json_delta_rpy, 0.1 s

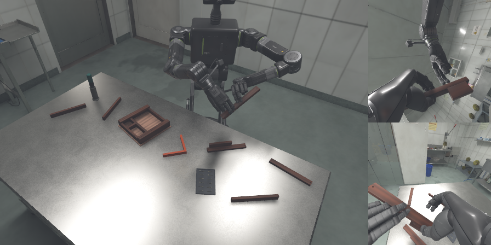R 631 54 327, -25 43 -87, 87 50 0, 43, tips 15 18 125, 24 76 125, 6 76 125, -10 40 66, -22 39 60. L 584 116 324, 97 14 -20, -25 43 -87, 8, tips 15 -35 124, 24 -58 125, 6 -59 125, -10 -43 56, -22 -42 51. Base. Camera 1542 -95 1059, -73 -4 -68, -6 100 1

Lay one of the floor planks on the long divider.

{"left": {"grip": 0.00}}
